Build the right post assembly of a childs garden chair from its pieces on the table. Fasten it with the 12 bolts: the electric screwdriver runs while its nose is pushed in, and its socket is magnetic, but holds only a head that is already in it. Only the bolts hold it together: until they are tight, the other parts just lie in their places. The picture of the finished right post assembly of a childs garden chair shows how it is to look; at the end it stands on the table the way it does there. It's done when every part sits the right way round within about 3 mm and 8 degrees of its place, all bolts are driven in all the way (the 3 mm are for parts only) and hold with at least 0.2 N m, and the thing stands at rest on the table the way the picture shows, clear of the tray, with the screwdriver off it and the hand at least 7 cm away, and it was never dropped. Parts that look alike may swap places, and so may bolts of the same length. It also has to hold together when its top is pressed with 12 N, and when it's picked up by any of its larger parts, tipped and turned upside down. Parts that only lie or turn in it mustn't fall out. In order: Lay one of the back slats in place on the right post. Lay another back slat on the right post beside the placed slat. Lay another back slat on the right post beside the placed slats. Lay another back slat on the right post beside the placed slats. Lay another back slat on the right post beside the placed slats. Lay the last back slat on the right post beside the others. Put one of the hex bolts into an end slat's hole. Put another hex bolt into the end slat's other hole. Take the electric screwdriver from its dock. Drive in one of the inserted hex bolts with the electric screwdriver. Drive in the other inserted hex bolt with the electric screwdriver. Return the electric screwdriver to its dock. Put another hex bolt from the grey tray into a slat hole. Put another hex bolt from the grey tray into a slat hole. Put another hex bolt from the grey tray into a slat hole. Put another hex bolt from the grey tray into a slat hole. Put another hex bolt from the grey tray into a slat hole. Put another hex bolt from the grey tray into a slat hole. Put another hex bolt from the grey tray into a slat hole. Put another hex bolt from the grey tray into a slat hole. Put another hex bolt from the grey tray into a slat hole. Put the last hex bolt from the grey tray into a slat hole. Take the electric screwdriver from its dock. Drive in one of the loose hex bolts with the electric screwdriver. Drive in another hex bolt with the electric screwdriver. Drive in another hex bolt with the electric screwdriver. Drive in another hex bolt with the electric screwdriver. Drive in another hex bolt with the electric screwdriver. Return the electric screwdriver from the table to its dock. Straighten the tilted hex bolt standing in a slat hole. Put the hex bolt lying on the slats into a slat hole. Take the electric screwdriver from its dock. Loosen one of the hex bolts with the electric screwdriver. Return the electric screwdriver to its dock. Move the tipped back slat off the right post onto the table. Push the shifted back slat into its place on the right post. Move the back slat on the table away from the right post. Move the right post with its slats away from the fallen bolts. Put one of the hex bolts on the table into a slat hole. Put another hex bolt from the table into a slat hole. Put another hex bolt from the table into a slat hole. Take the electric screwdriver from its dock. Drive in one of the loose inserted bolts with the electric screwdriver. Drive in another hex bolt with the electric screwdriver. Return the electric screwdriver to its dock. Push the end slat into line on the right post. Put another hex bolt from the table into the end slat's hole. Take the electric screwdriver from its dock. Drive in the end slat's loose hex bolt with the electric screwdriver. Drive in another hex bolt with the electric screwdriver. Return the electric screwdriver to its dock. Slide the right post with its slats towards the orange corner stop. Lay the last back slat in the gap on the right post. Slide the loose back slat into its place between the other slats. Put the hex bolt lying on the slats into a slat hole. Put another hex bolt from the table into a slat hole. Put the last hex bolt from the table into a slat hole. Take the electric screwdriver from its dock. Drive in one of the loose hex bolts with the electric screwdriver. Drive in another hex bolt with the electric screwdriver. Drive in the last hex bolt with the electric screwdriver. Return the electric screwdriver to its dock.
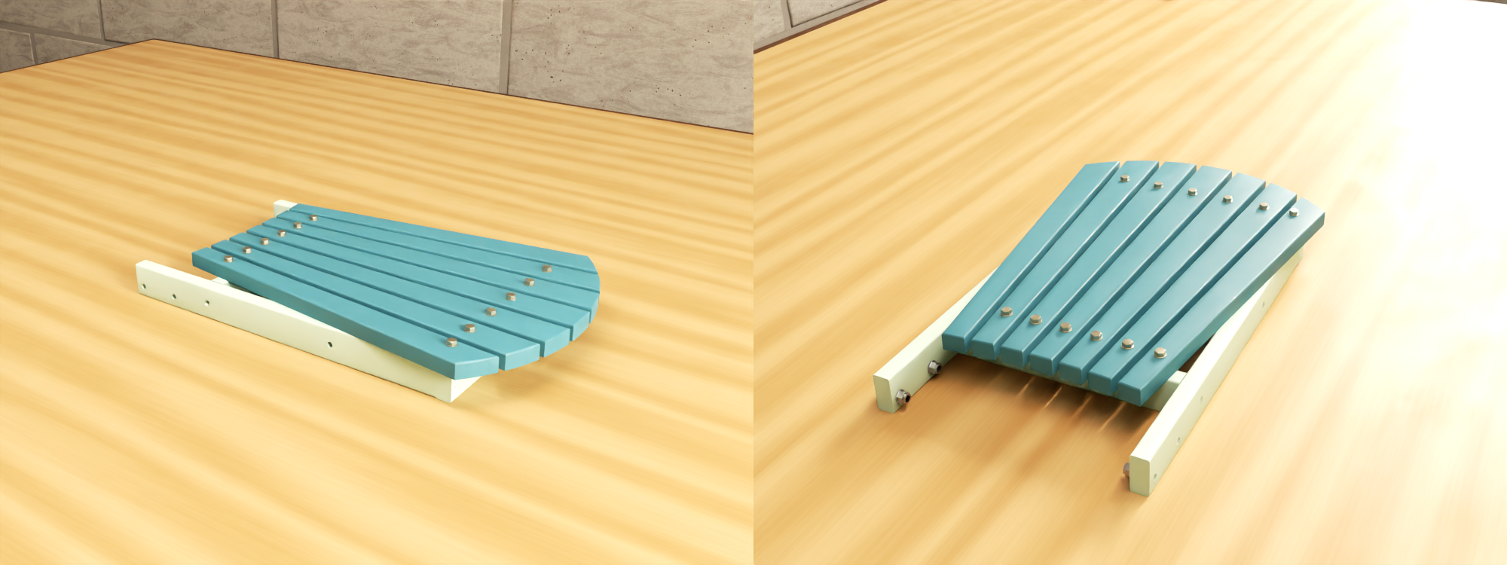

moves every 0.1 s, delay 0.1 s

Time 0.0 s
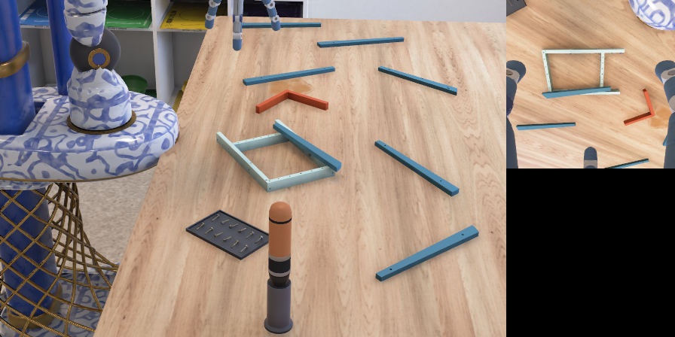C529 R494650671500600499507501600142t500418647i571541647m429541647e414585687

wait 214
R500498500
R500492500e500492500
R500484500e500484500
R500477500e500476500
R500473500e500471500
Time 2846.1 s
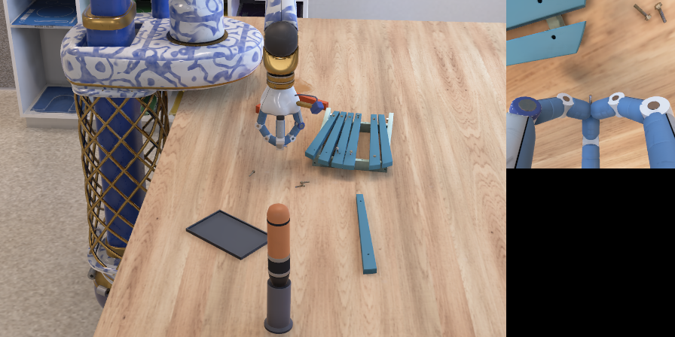C529 R516715667501600500413501451000t500492632i507504632m493504632e510593723

R529486505498474501500m504498497
R530494505498467501500i496499498
R531497505498466501500
R531499504498465501500
R531500504498465502500
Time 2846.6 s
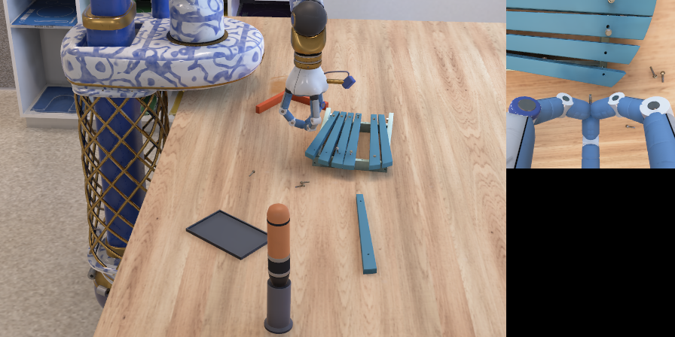C529 R531707670500600497442498419001t500492632i507504632m493504632e512590730

R530500504498465502500
R530499505498466502500
R530499504498466502500
R530500504498466503500
R530500504498465503500i496498497
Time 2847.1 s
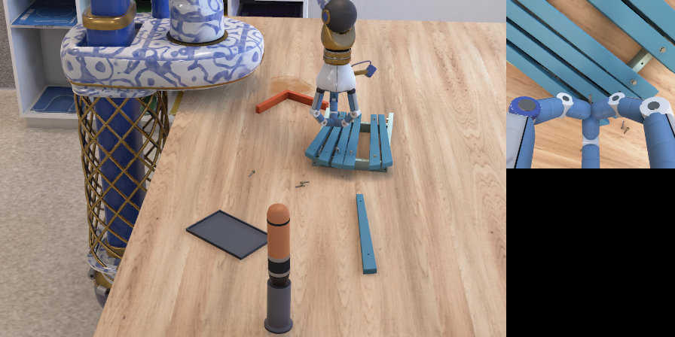C529 R547707673499600494501494400001t500492632i507504632m493504631e515592731

R530500505498466503500m503498498
R530500505498466503500t500503499
R530502505498466504500
R530504505498466504500
R529505505498468504500
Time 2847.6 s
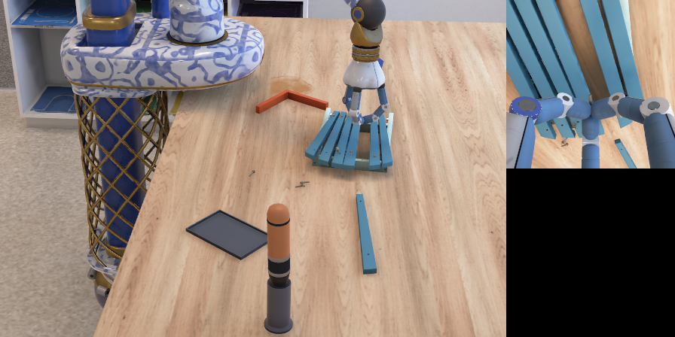C529 R564707676498599489565493424000t500492632i507505632m493504631e520597731

R525508504498480503500
R521512503499493501500i496497497
R515515502
R509514502
R503509501
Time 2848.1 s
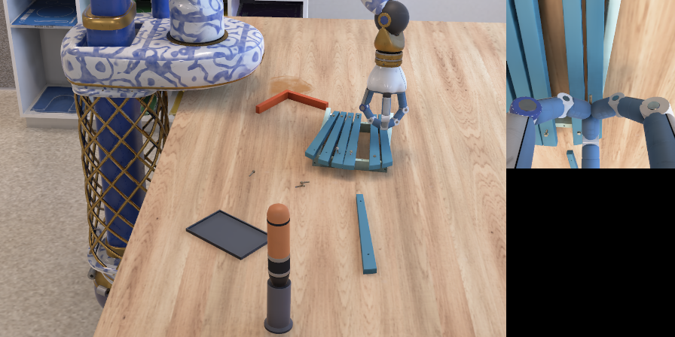C529 R575712678498599487581494442000t500492632i507504632m493504631e525603731

hold
Rt500503498
R500499500
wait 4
Rm503499499
hold
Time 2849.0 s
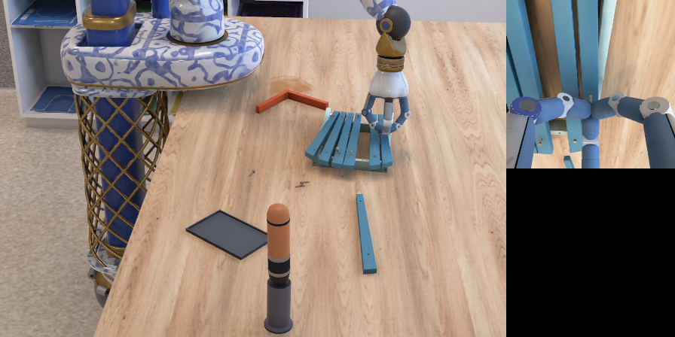C529 R575714679498599486581494442000t500492632i507504632m493504631e526605731

hold
hold
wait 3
R499500500t500504497i495496496m504498498
R496503501t500504496i494496495m505497497
R493506501500499500500
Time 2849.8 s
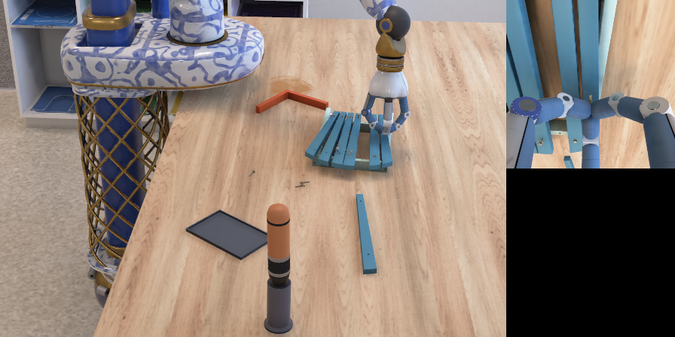C529 R575715679498599486581494442000t500492632i508504632m493504632e526605731

R493507501
R495505501
R497503501
R499502500
R501502500
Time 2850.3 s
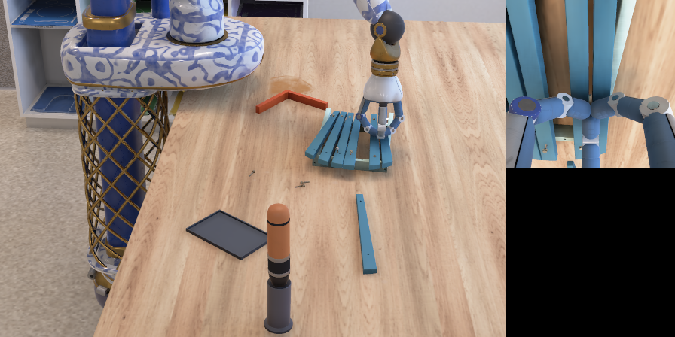C529 R573717679498599486582494443000t500492632i508504632m493504632e526604730

Rt500504497i495497496m503498498
Rt500501499i498499498m501499499
Rt500499500i501500500m499500500
Rt500498500i501501500m499501500
Rt500498500i502501500m498501500
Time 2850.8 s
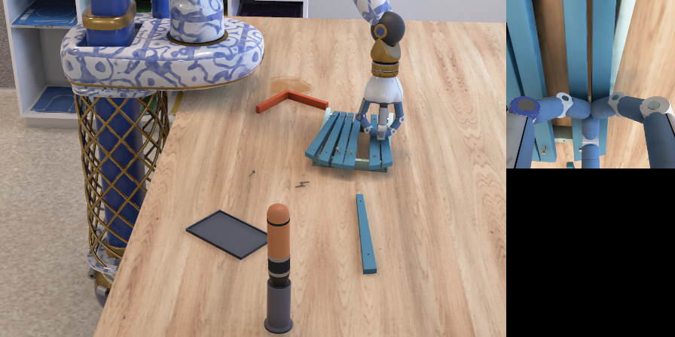C529 R573718679498599486582494443001t500491632i508504632m493504632e526605730

Rt500496500i504503500m496503500
Rt500496500
Rm497502501
R500500500501500500500m498501501
R500501500508500499500
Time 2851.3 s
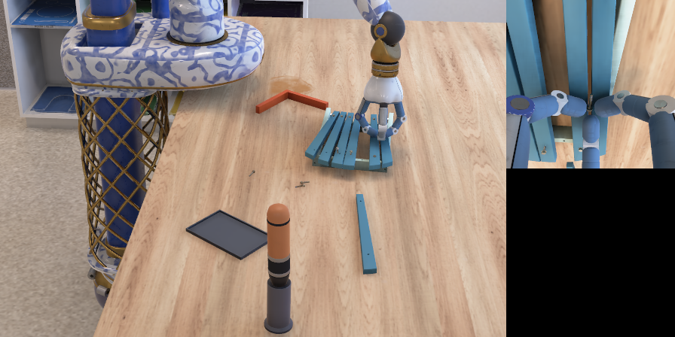C529 R573718679498599486582494443011t500486632i512507632m489507632e526605730

R499502500514498498500
R499501499511486499500
R500500500505473500500
R500500501502467500500
R500501500501471500500
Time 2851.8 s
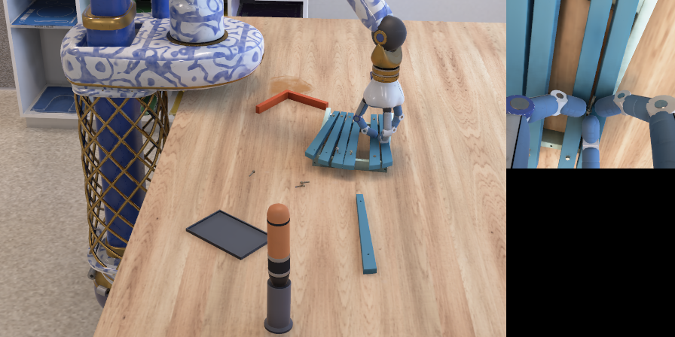C529 R573718680499600500596501471012t500486632i512507632m488507632e522608721

R500500499500498500500
R500500500500527500500
R500500501500543500500
R500500500500547500500
R500499500500548500500
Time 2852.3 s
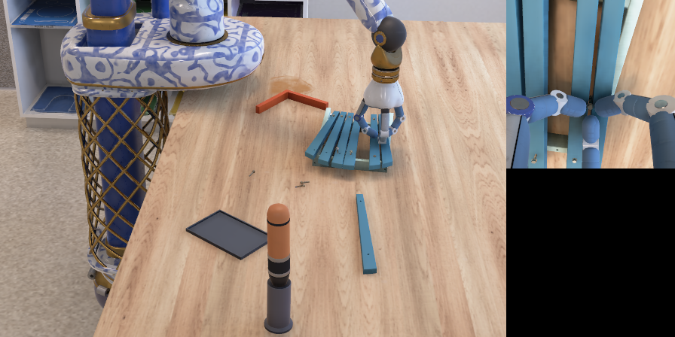C529 R573718680499600501576501435012t500486632i512507632m488507632e524608724

R500499500500541500500
R500500500500507500500
R500500500500473500500
R500500500500465500500
R500499500500475500500
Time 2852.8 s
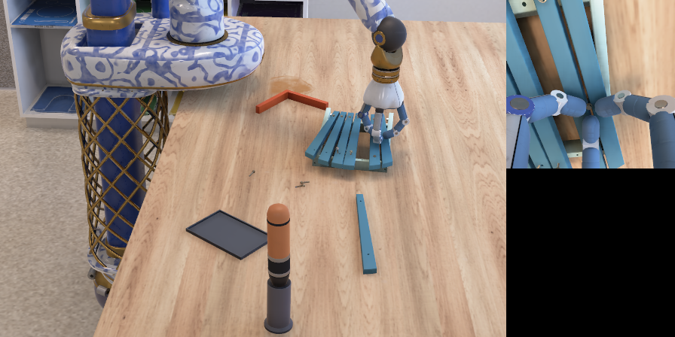C529 R573718679499600501574501433012t500486632i512507632m488507632e524608724

R500500500500487500500
hold
hold
hold
Rt500505500i496498500m504498500
hold
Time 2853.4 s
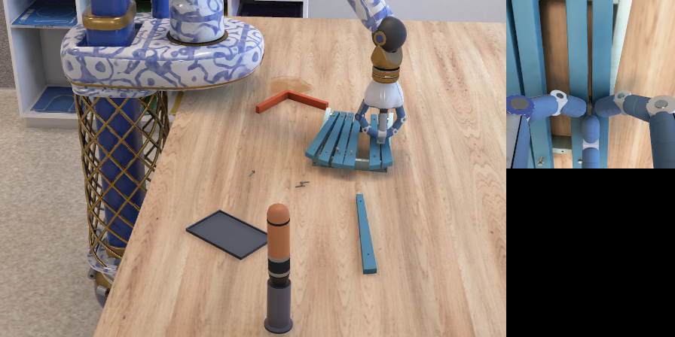C529 R573718679499600501581501442012t500486632i512507632m488507632e523608723

Ri496498500m504497500
Rt500504500i496498500m504497500
Rt500504500i496498500m504497500
Rt500504500i496497500m504498500
Rt500501499i499499498m502499498
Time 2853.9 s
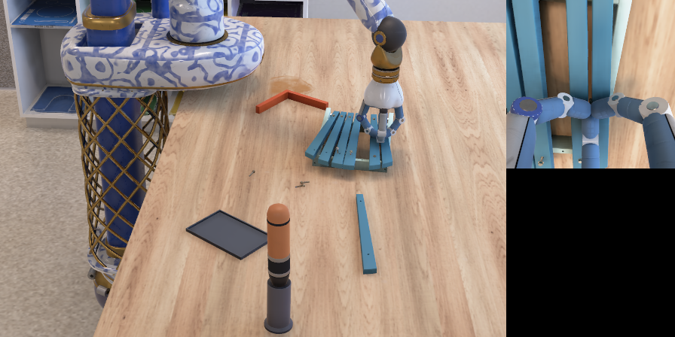C529 R573718679499600501581501442000t500492633i507504633m493504633e523608723

Rt500503497i496497496m505497495
R500499500
R500496501t500505497i494497496m507496495
R500493501i493496496
R500490500t500506496i493496495m508496494
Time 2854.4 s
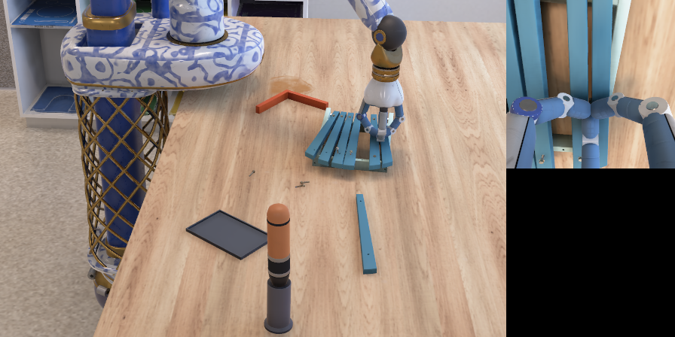C529 R573717680499600501581501442000t500492633i507504633m493504633e523608723

R500488499m509495494
R500488499
R497488498
R492488496500499500500i492496494
R485490492500497500500
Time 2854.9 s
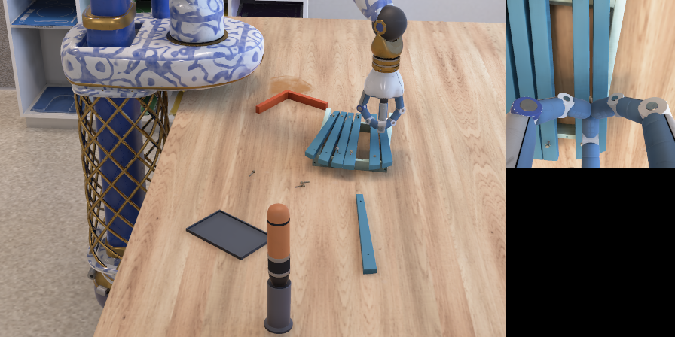C529 R572711679499600501581501442000t500492633i507504633m493504634e522605724

R477495488500495500500m509495493
R470499484500494500500
R464500481500493500500
R464500481500493500500
R466500483500494500500
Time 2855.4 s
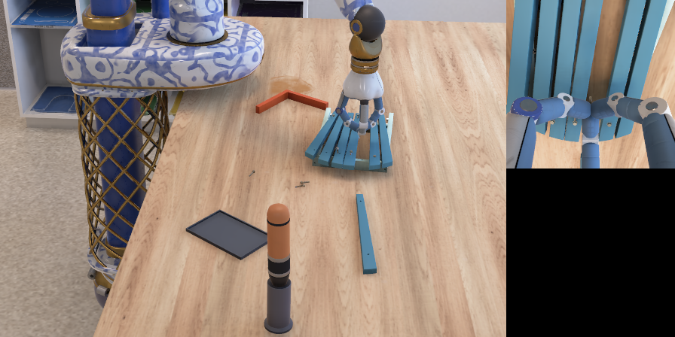C529 R558710671500600501587501450000t500492633i507504633m493504634e514600720

R470500485500494501500
R474500487500495501500i493496495
R478500488500496500500
R481501490500497500500
R486503493500497500500
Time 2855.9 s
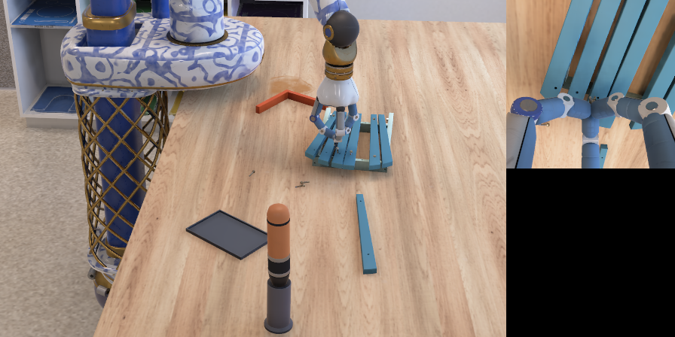C529 R544710662500600501591501459000t500492633i507504633m493504634e505598714

R492505496
R496505498
R499503499
Rm509495492
hold
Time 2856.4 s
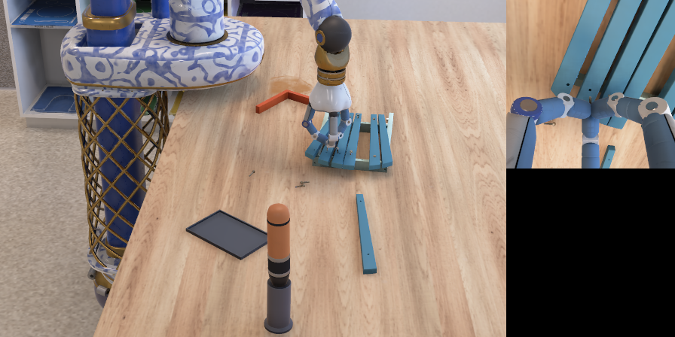C529 R542712661499600501592501461000t500492633i507504633m493504634e505599713

R500500500
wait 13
R500500501499500500500
R499501504497500500500
R499502506495500500500
R499502505496500500500
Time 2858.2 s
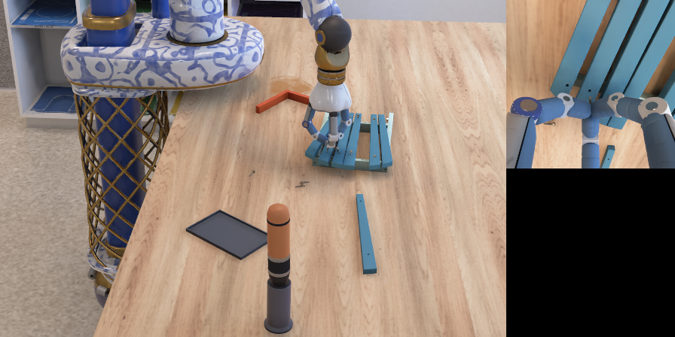C529 R542712661500600499592500460000t500492633i507504633m493504633e505598714

R500502502498500500500
R500502500
R500502500
hold
R500501500
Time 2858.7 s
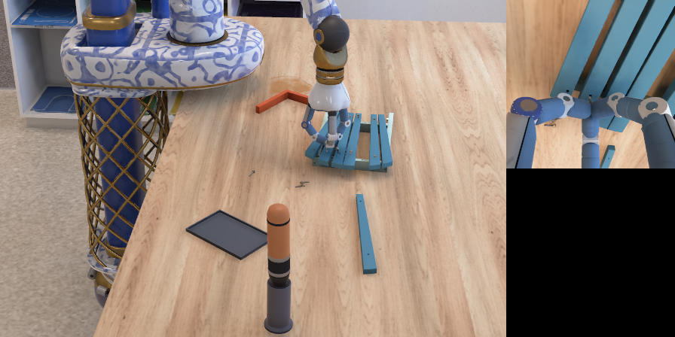C529 R541713662500600495592498460000t500492633i507504633m493504633e506597716

R500501501
R500501501
R500501500
R500502500
Rm509495491
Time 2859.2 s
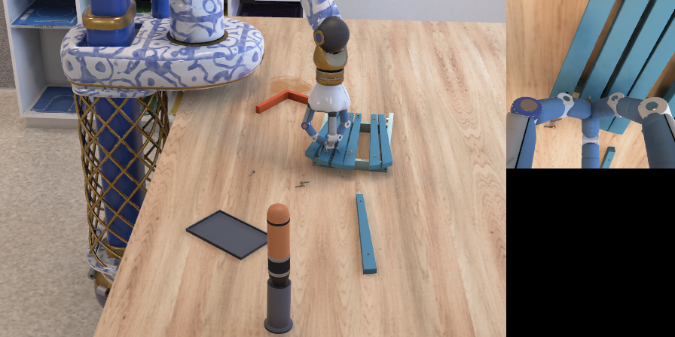C529 R541714663500600495592498460000t500492633i507504633m493504633e506597715

hold
hold
hold
hold
hold
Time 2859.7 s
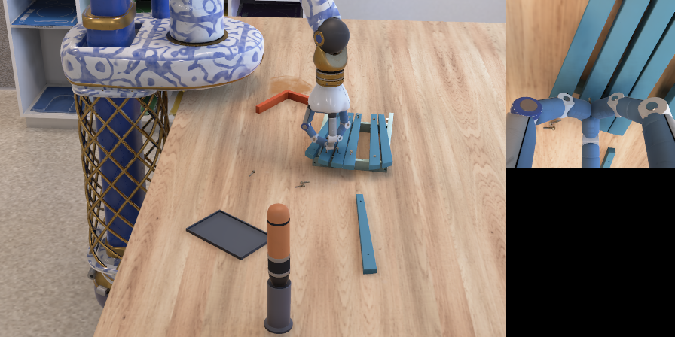C529 R541714663500600495592498460000t500492633i507504633m493504633e506597715

hold
R499501500
hold
R500502500
R500502499
R500503499
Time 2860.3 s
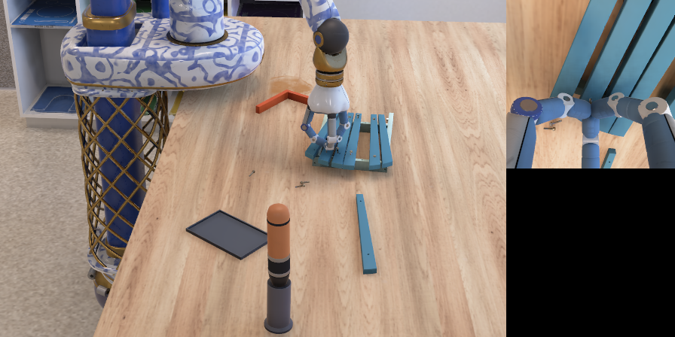C529 R541715663500600495592498460000t500492633i507504633m493504633e506598715

R500503500
hold
R500502500
R500502500
hold
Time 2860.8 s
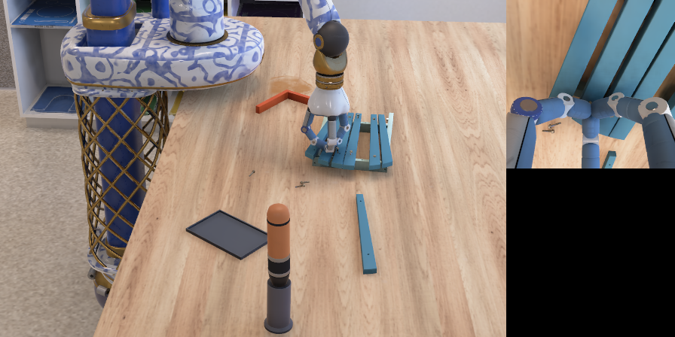C529 R541716663500600495592498460000t500492633i507504633m493504633e506598715

Ri493496495
hold
hold
hold
hold
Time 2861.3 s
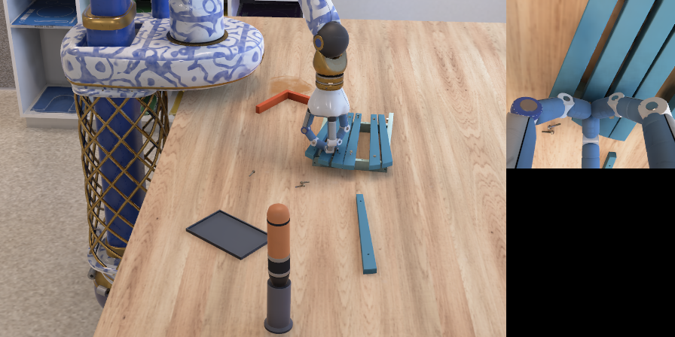C529 R541717663500600495592498460000t500492633i507504633m493504633e506598715

hold
hold
hold
Rt500503498i496497497m506496495
Rt500501500i499499500m501499500
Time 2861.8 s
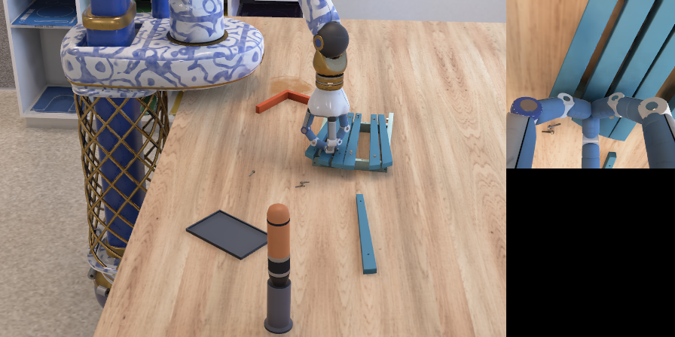C529 R541717663500600495592498460000t500492633i507504633m493504633e506598715

Rt500499500i501500500m499500500
Rt500498500i502501500m498501500
Rt500497500m498502500
Rt500496500i503502500m496502500
hold
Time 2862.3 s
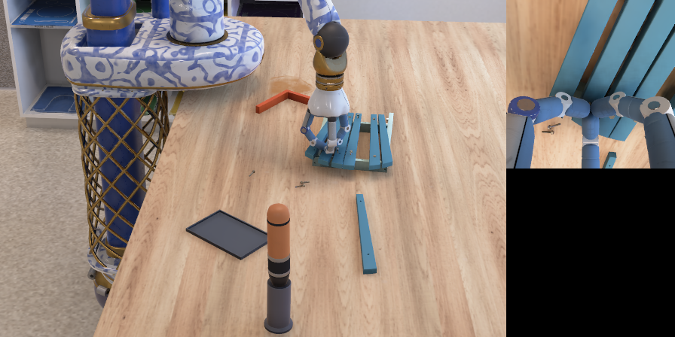C529 R541717663500600495592498460005t500489633i509505633m491505633e506599715

hold
hold
Ri500500499m500500499
R500499500i500500499
R500497500
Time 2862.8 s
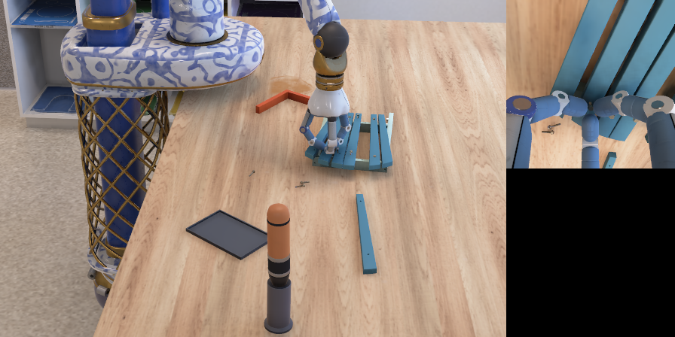C529 R541717663500600495592498460009t500487633i510506633m489506632e506598715

R500494500
R500490500
R500490500
R499494500
hold
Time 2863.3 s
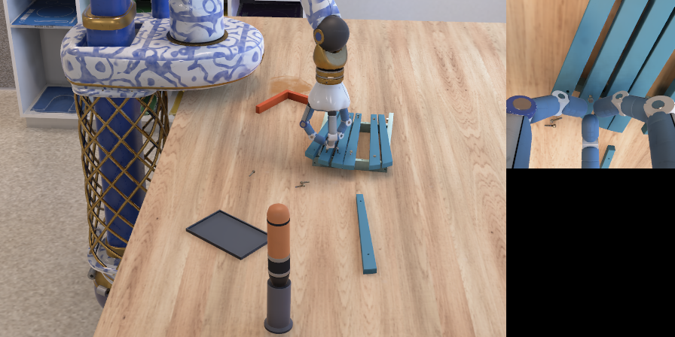C529 R541713663500600495592498460009t500487633i510506632m489506632e505596716

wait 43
R500499500
R500495500
R501490500
R502485502
R504481505t500499500i502501500m498501500
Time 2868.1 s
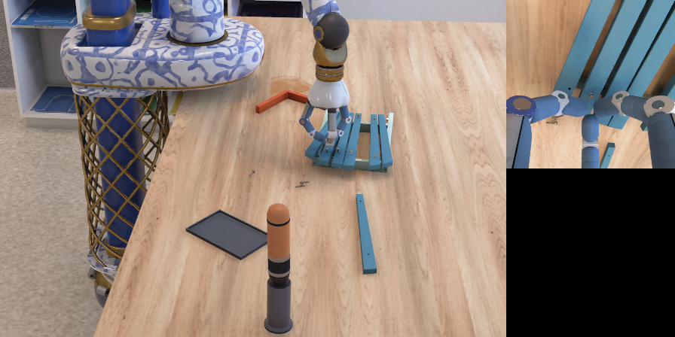C529 R541711663500600495592498460009t500487633i510506632m489506632e505595716

R506481509500494501500t500493500i507504500m494504500
R509482511501487501500t500497500i502501500m498502500
R510485513501480501500t500495499i505503500m495503500
R510487514501475501500t500499499i501501500m499501500
R510488515501472501500t500494500i506504500m494503500
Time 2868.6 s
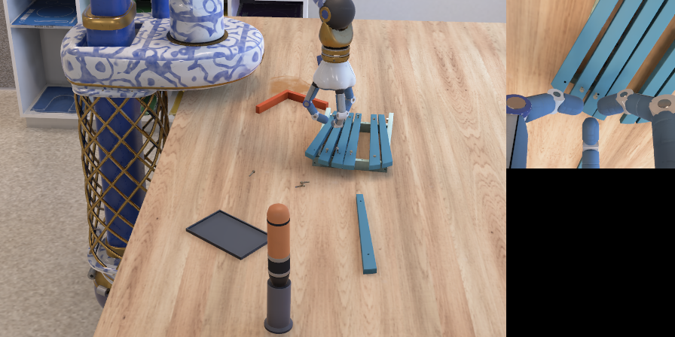C529 R545701668500600495598499481020t500482632i515509632m485509632e503589721

R511489515502471501500t500499500i502501500m498501500
R511489515502471501500t500494500i506503500m494503500
R511489514502472501500t500499500i501500500m499501500
R511490515502472501500t500494500i505503500m495503500
R511491515501472501500t500499500i501501500m499501500
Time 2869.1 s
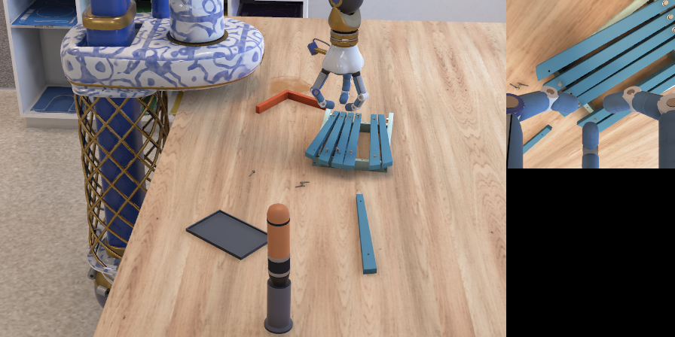C529 R550695676500600498595501532030t500477632i520512632m480512632e500586723

R510491515501473501500t500494500i505503500m494503500
R509491514501474500500t500491504i509505505m491505505
R508493511501477500500t500488508i511506509m489506509
R506494509501481500500t500485513i512507511m489507511
R505496506501489500500t500484510i515509509m485509509
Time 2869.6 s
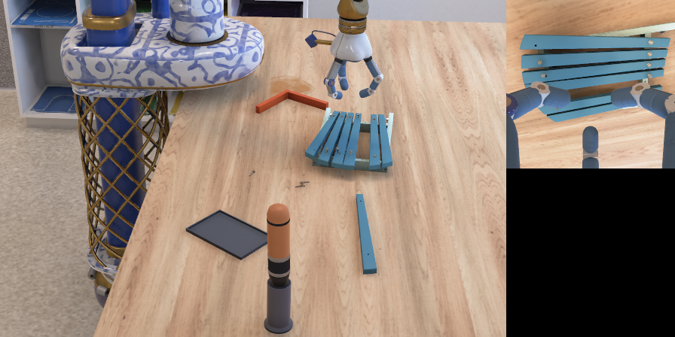C529 R554692683500600498573501568052t500466636i529517637m470517637e499585724

R502498503501496500500t500482506i517510506m483510506
Rt500482501i518510502m482510502
Rt500481500i517510501m483510501
Rt500484500i516509500m484509500
Rt500481500i516509500m484509500
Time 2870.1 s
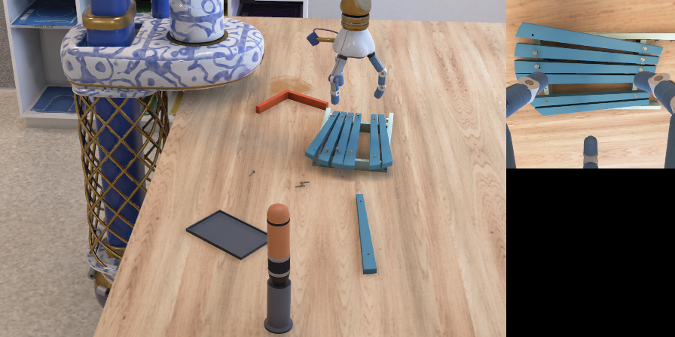C529 R555690685500600500566501576114t500435647i557533647m443533647e499584724

Rt500488500i512507499m488507499
Rt500493500
Rt500495499m498501500
Rt500497499
hold
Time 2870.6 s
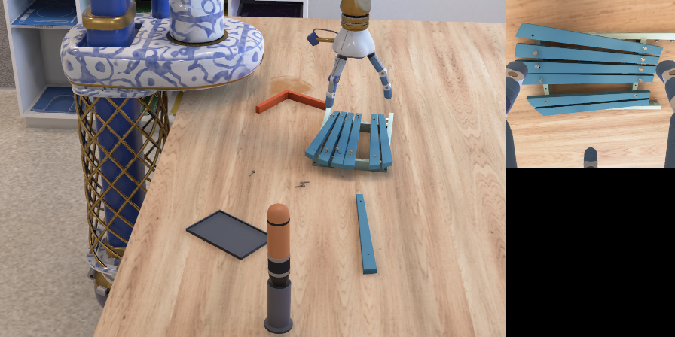C529 R555691685500600500566501575142t500419647i571541646m429541646e499584724

hold
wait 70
R499500501
R495502504
R490505508
R486507511
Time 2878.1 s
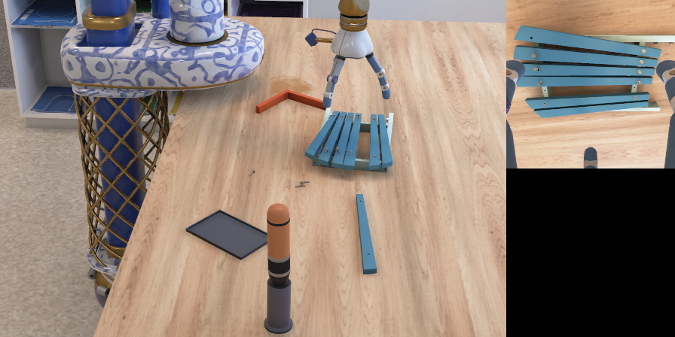C529 R553692686500600500566501575142t500418646i571541646m429541647e498583725

R483508514500501500500
R481509516
R481509516
R482508514
R485507512500501500500
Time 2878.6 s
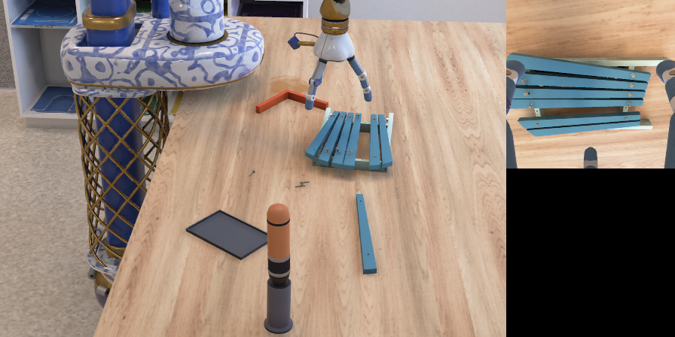C529 R544696693500600499566501575142t500418646i571541646m429541647e494580728

R488506510
R491505508
R494503504
hold
hold
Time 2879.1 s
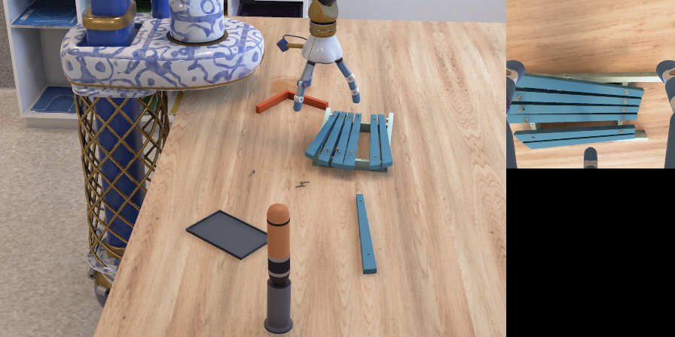C529 R539698696500600499567501574142t500418646i571541646m429541647e492578730

hold
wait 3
B500496500
B499491500
B498486500
B497482500
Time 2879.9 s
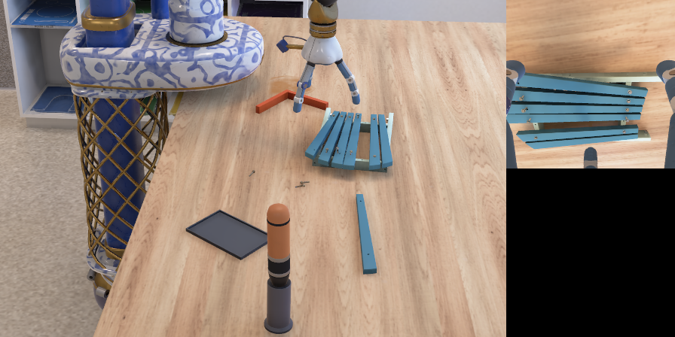C529 R539698694500600499567501574142t500418646i571541646m429541647e492578728

B497477500
B497472500
B496467500
R500500500 B495463500
B495460500
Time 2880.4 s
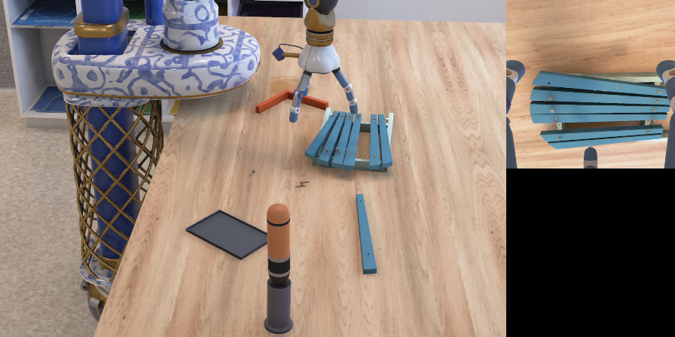C529 R536698680500600499567501574142t500418646i571541646m429541647e489578715

B494456501
B494453501
B494450500
B494448500
B493446500
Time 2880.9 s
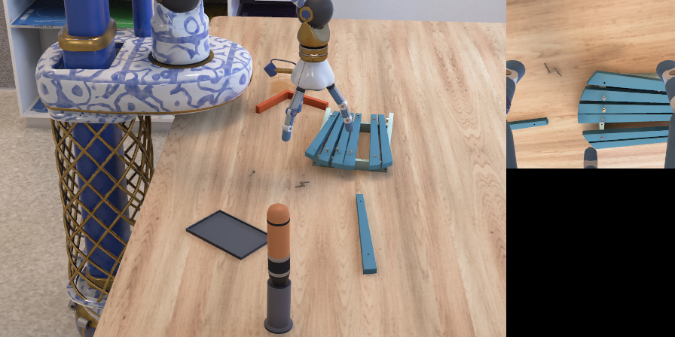C529 R531698654500600499567501574142t500418646i571541646m429541647e484578687

B493445500
B493444500
B493444501
B492444501
B493445500
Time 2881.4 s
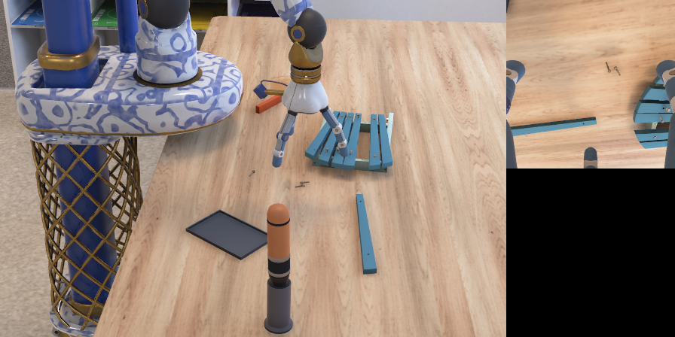C529 R526698628500600499567501574142t500418646i571541646m429541647e479578664

B493446500
B493448500
B493450500
B494453500
B495456500
